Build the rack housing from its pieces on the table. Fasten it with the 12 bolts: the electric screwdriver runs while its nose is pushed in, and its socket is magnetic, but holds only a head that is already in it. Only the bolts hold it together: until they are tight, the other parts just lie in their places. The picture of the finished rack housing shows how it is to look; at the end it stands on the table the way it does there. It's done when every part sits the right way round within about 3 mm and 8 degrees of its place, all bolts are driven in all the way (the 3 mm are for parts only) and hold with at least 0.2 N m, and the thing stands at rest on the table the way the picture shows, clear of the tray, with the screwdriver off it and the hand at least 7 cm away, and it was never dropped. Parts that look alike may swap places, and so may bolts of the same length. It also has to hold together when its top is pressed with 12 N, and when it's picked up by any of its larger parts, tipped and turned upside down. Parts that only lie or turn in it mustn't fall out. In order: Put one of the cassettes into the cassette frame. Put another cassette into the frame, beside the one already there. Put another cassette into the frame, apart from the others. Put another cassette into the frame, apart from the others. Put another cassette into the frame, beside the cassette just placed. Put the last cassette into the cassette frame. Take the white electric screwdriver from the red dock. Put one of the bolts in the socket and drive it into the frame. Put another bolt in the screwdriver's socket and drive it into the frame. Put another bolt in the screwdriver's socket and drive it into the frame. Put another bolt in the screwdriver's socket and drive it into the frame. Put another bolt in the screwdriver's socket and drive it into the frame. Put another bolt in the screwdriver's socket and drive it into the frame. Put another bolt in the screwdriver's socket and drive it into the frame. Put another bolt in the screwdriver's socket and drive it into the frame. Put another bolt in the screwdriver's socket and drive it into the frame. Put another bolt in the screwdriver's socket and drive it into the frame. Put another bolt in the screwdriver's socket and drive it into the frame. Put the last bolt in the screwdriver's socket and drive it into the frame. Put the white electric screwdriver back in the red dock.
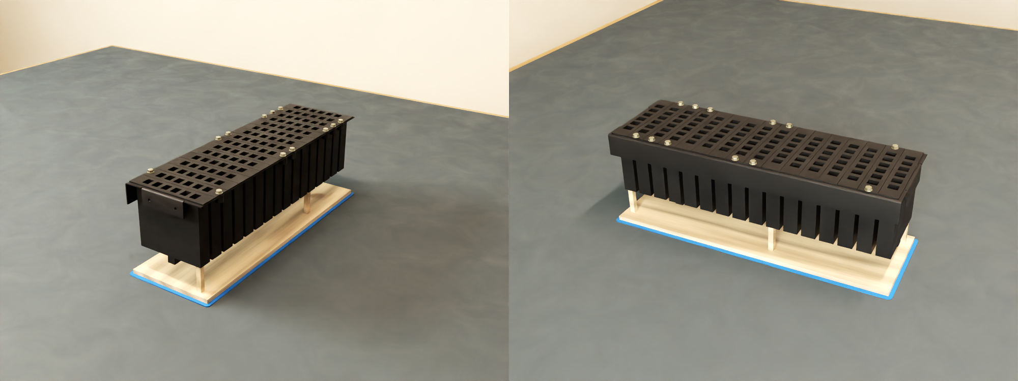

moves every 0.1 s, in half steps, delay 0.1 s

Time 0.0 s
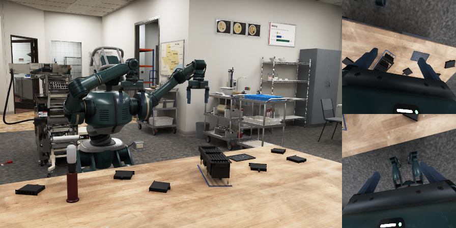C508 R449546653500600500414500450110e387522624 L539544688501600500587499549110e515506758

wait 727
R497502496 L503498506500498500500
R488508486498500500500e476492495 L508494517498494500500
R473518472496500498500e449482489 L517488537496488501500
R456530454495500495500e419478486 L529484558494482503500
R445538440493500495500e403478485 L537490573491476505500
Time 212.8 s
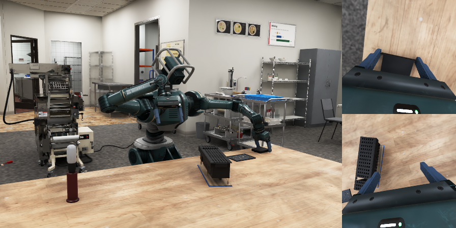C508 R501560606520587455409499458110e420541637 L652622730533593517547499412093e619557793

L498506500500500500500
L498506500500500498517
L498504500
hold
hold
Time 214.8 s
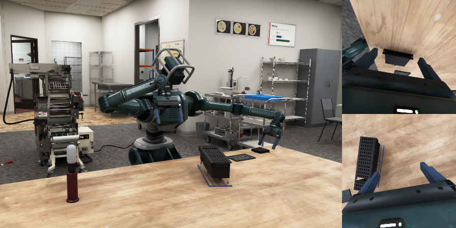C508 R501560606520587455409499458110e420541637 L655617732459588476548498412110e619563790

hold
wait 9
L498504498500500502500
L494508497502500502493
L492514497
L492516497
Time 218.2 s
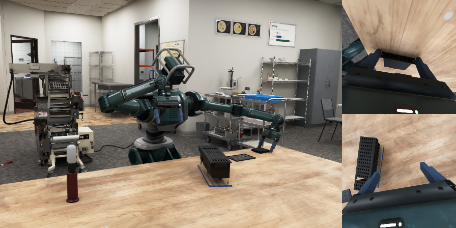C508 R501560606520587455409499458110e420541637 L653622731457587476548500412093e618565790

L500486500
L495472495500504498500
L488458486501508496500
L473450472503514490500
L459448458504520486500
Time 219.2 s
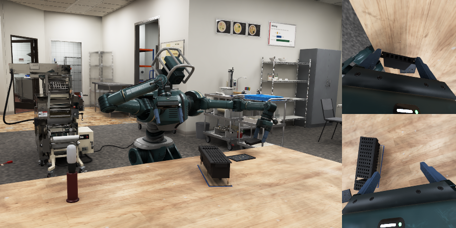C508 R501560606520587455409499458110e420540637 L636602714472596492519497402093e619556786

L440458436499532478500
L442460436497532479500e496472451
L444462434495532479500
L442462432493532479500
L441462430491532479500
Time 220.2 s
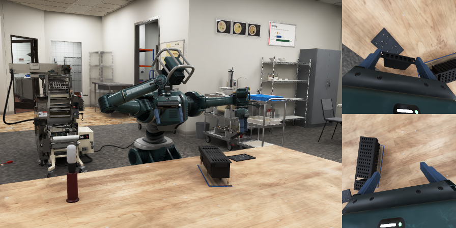C508 R501560606520587455409499458110e420541637 L604581676508598484455489412093e615543758

L437468427482534486500
L437470425480534485500e474482454
L435470425479534487500
L433472425477536489500
L431474425477536491500
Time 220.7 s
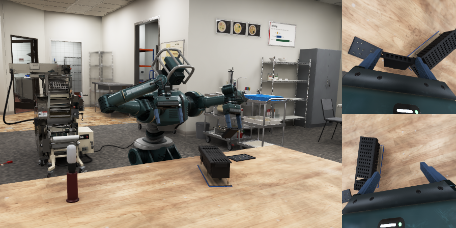C508 R501560606520587455409499458110e420541637 L586573656513592463427484434093e608539744

L431476425477536491500
L431478425477536493500e471498462
L429480424474536495500
L427482426474538497500
L438498437478532499500
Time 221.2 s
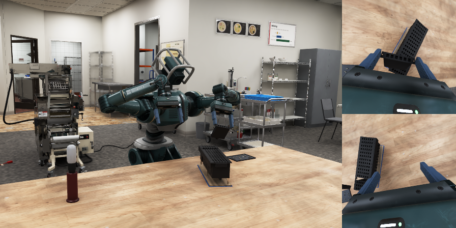C508 R501560606520587455409499458110e420541637 L567567634502580441408479467093e599539733

L454514454484524500500
L473524472490514501500
L489528489
L500522498498500500500
L502514502
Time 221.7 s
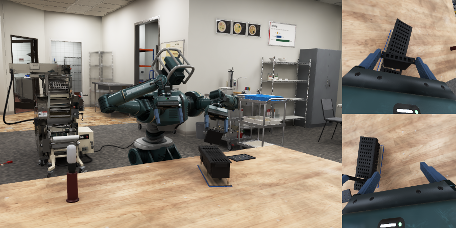C508 R501560606520587455409499458110e420541637 L558572625493574433404477484093e595545727

L502506502500500500500
L500502500
hold
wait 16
L500502500
L500504502
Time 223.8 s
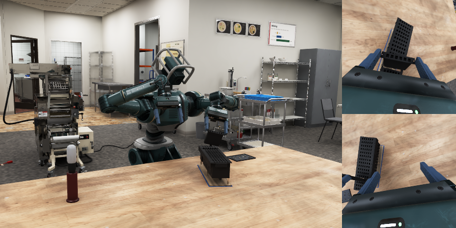C508 R501560606520587455409499458110e420541637 L559573625493574433404477485093e596546727

L498506504
L498508504
L496510501500502498500
L496510501
L496508503500500500500
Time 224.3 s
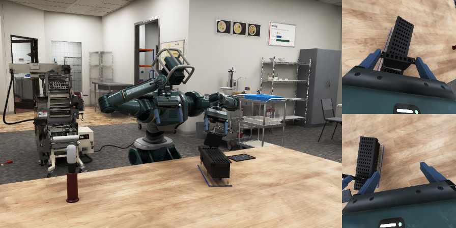C508 R501560606520587455409499458110e420541637 L558575626493574433404478485093e596547727

L498508504
L500508502
L500506502
L500504502
L500502500
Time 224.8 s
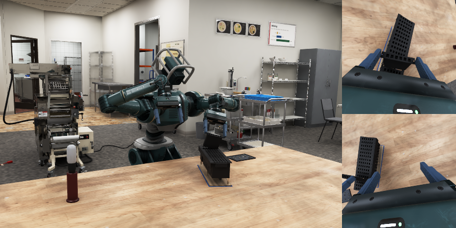C508 R501560606520587455409499458110e420541637 L557577626493574433404477485093e597548728

L500502498
L500500498498500500500
L500500500496500499500
L499500504492502499500
L499498506488502498500
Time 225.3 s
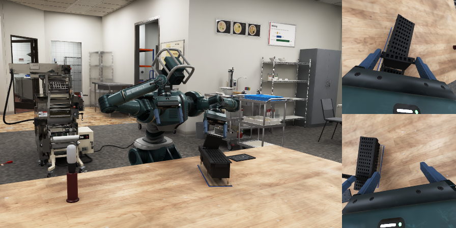C508 R501560606520587455409499458110e420541637 L557578626493572431404477486093e597549728

L501498508486500496500e516500516
L499500508486500496500
L499502508488502496500
L497504508491502495500
L497502508491502493500
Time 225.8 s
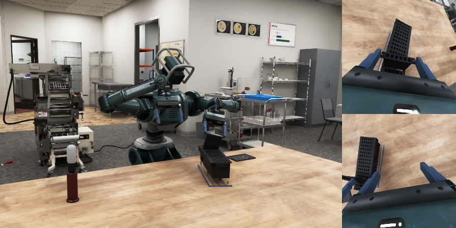C508 R501560606520587455409499458110e420541637 L557578629495564423403479489093e601550732

L497504508491500491500
L495504505491500491500
L495504505493502489500
L495504505495502489500
L495506505495500489500
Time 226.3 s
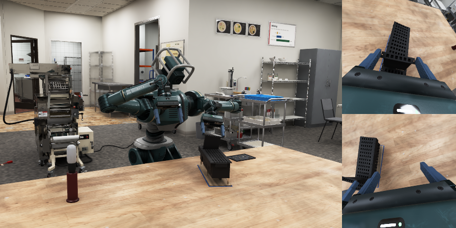C508 R501560606520587455409499458110e420541637 L555579630499558418401487492093e602552733

L496508503495500489500
L496508503497500490500
L496508503497500492500
L496508503497500492500
L496510503497500492500
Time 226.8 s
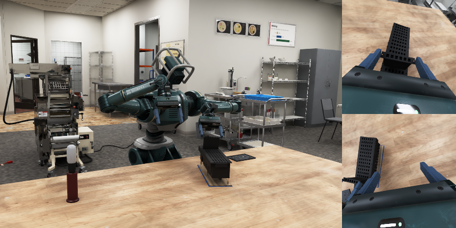C508 R501560606520587455409499458110e420541637 L554581631504554416400495493093e602552733

L498510504499500494500
L498508502499500496500
L498504502
hold
hold
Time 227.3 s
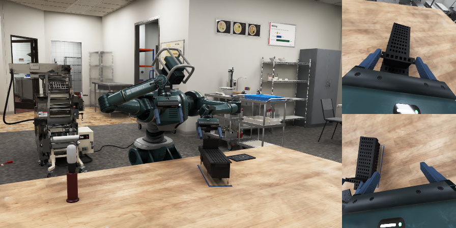C508 R501560606520587455409499458110e420541637 L553582631506552415400499492093e601554732

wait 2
L500502502
L500508502498500498500
L500518502
L500528502
L500536500498500500500
L500540500
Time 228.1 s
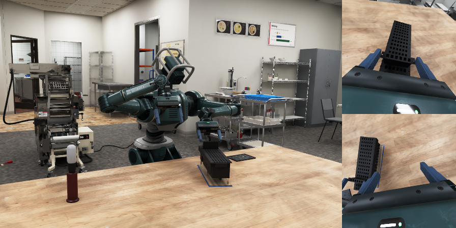C508 R501560606520587455409499458110e420541637 L553587632507551414400500492093e601556732

L500536502
L500526502
L500516500
L500508500
L500502500
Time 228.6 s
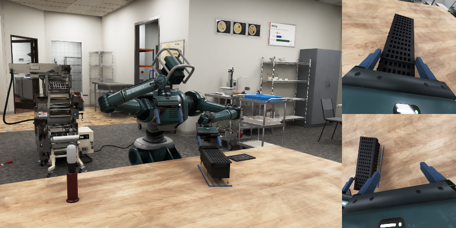C508 R501560606520587455409499458110e420541637 L553595632507551414400500492093e601562732

hold
L500502500500500500514
L500502500500500500509
hold
L500500500
hold
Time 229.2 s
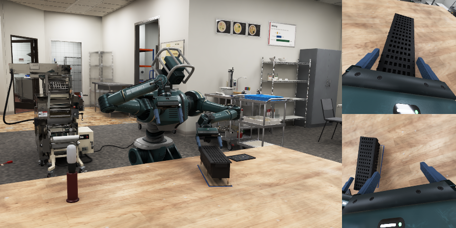C508 R501560606520587455409499458110e420541637 L553595632507551414400500492102e601562732

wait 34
L500496500
L500488500
L505480507506498501508
L516476518516494502500
L528480536530486504500
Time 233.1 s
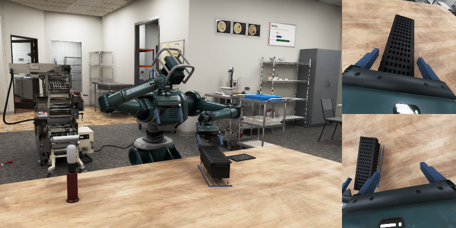C508 R501560606520587455409499458110e420541637 L554592633508554416400500491109e601560732

L543490556545474508500
L553498571555464513500
L558498580554454517500
L558498582548444520500
L556498580542438522500
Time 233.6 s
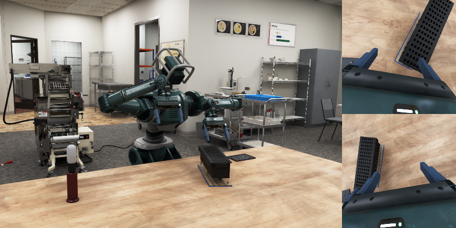C508 R501560606520587455409499458110e420541637 L567589651520585451409498460110e603548734

L554496580535432525500
L554492580529422526500e517490526
L554492580523416527500
L553492577517414526500
L551494571511412526500
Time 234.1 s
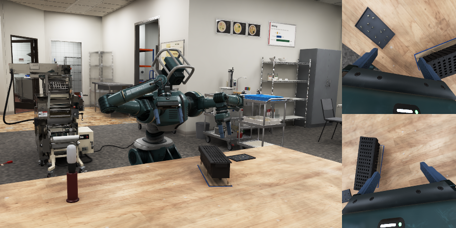C508 R501560606520587455409499458110e420541637 L579588671518598487450498414110e607545741

L548494565505410523500e531488560
L544494562501410520500e529480568
L545492560498408518500
L545492558496408516500
L545492556494406513500e522504581
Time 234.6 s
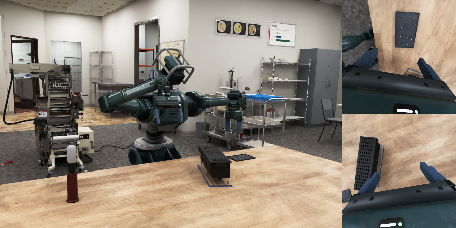C508 R501560606520587455409499458110e420541637 L593585690500600498541498409110e615544759

L544492552493406511500
L542492550491408509500
L542492548491410505500
L544492548492410503500e502498575
L544492546490408503500
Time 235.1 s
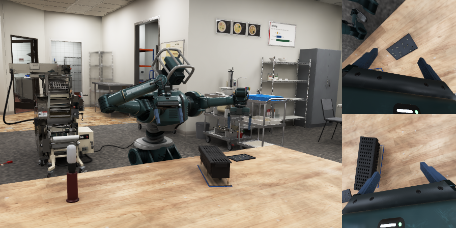C508 R501560606520587455409499458110e420541637 L605583704498599487596498474110e619546781

L544494546488406500500
L543494544488410498500
L543492542490414497500
L536494537493428495500
L523496525494448497500e493492523
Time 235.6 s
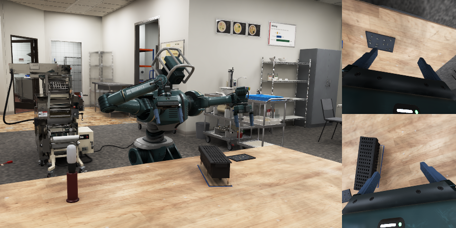C508 R501560606520587455409499458110e420541637 L617581716514597481583499555110e617546798

L512496514496470498500
L505498507
hold
hold
hold
hold
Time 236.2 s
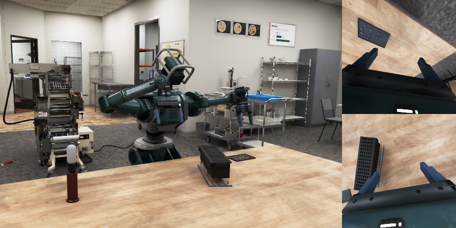C508 R501560606520587455409499458110e420541637 L619580719519596482572499570110e616545802

R500496500 L500496500
R500486500e500484500 L500486500e500486498
R500474500e500470500 L500474498e500472498
R500464500e500460500 L500464500e500460498
R500454500e500452500 L500454500e500452498
R500442500e500442500 L500444500e500442500
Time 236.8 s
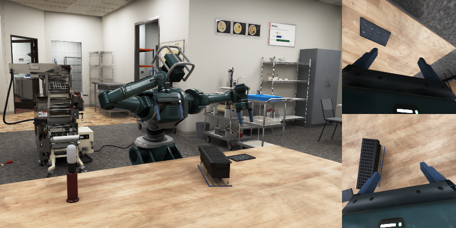C508 R501555606520587455409499458110e420535637 L619575719519596482572499570110e616540802

R500438500e500436500 L500438500e500438500
R500436500e500432498 L500434500e502434500
R500434500e499432496 L500434500e502432498
R500434500e499432494 L500436500e504434499
R500440502e499436492 L500440500e506438499
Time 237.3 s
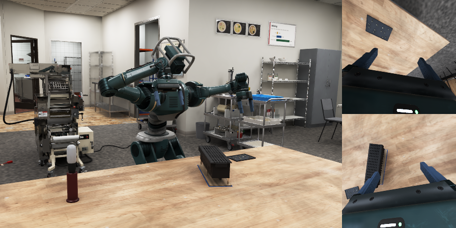C508 R501537606520587455409499458110e420518638 L619558719519596482572499570110e616523802

R500446500e497444492 L500446500e506444499
R500456500e497452490 L500456500e508452499
R500468500e495462489 L500468500e508464499
R500482500e495476489 L500480502e508478501
hold
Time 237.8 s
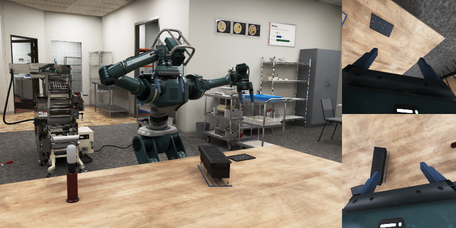C508 R501524606520587455409499458110e421505638 L619544718519596482572499570110e616509802

R498500500
hold
R500496500
hold
hold
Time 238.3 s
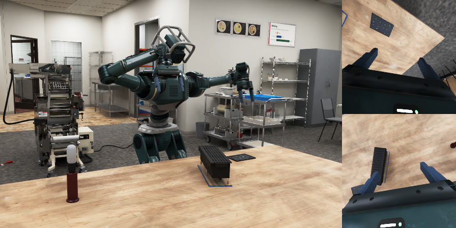C508 R501523606520587455409499458110e420504637 L619543719519596482572499570110e616508802

hold
B500498499
B499494497
B499490496
L498498498 B498486494
B498483492
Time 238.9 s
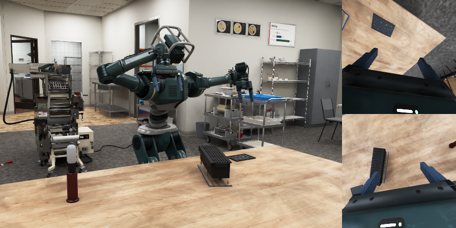C508 R498523604520587455409499458110e418504636 L617543716519596482572499569110e614508800

B497480491
B497477490
B496474488
B496471487
B495469486
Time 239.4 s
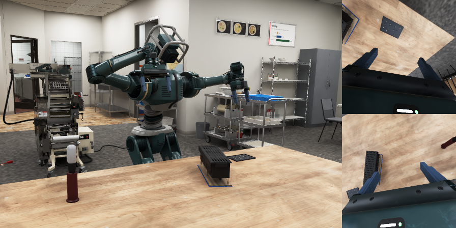C508 R483523597518587454408499462110e404504632 L606543705518596481575499566110e607508788

B495467485
B495465484
B495464484
B495463483
B495462483
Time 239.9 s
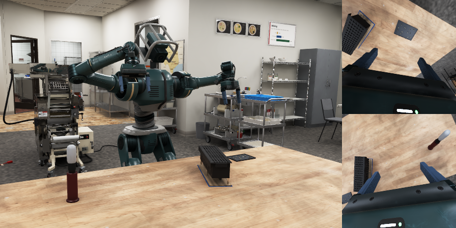C508 R459523587516587453406499467110e382504627 L588543687517596480579499562110e593508770

B494462483
B494462483
B495463483
B495464484
B495465485
